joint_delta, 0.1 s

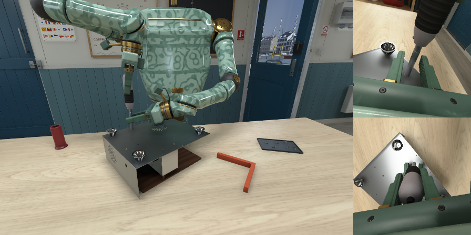R joints 109 44 -108 126 -128 106 -48, 389 -211 255, 7 -20 -98, -99 -9 -5, 31. L joints 45 1 -66 68 123 -52 114, 396 -207 150, -19 -95 -25, -98 20 0, 28. Torso joints 358. Base. Camera 980 -120 364, -93 13 -35, 14 99 -1

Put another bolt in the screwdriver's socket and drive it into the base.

R502503501509495500508490 L500501500502499501501500
